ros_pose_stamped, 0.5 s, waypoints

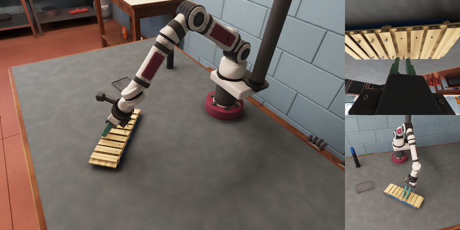R 527 -62 56, 32 -42 -85, 79 61 -1, 18. Camera 667 580 685, -42 -63 -66, -85 53 4
pose: {position: {x: 0.5275, y: -0.0623, z: 0.0561}, orientation: {x: 0.421, y: 0.865, z: -0.125, w: 0.245}}
gripper: {position: 0.0180}

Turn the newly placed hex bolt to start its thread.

pose: {position: {x: 0.5307, y: -0.0646, z: 0.0506}, orientation: {x: 0.440, y: 0.898, z: -0.002, w: 0.002}}
